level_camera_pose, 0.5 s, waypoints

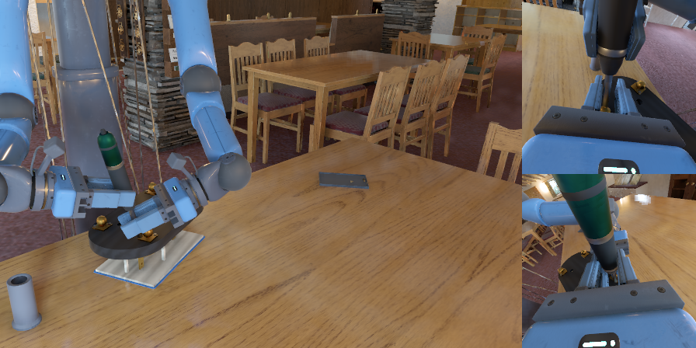R -233 364 772, 84 24 49, 47 12 -87, 30. L -236 437 785, -86 37 -36, -41 -6 91, 25. Base. Camera 573, 1 38 92, 100 -3 0
R442591443584524549547512413030 L441609446414537464459494591025 B500500500

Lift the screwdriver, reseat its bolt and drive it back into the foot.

R442591443584524549548513413000
